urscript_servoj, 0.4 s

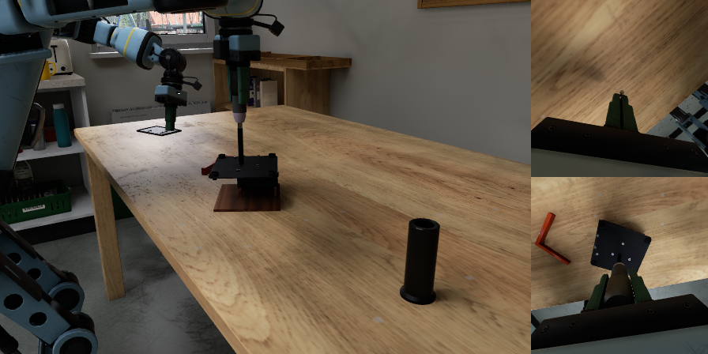R joints 121 55 -93 114 -85 91 59, 455 -260 227, 0 0 -100, 0 -100 0, 35. L joints 111 51 -109 95 -75 70 -14, 467 270 71, -21 -22 -95, -75 -59 30, 2. Torso joints 430. Base. Camera 50 -1098 356, 46 83 -31, 87 -49 -2
servoj([2.1085, 0.9573, -1.6230, 1.9821, -1.4844, 1.5868, 1.0215]) # right
rq_move(175) # right
servoj([1.9356, 0.8955, -1.8996, 1.6543, -1.3156, 1.2147, -0.2422]) # left
rq_move(251) # left
set_torso([0.430])
set_base([0.000, 0.000, 0.0000])

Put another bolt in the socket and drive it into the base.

servoj([2.1002, 0.9573, -1.6269, 1.9827, -1.4937, 1.5797, 1.0216]) # right
rq_move(255) # right
servoj([1.8990, 0.8056, -1.8482, 1.7623, -1.3088, 1.0410, -0.2019]) # left
rq_move(254) # left
set_base([0.000, 0.000, -0.0001])
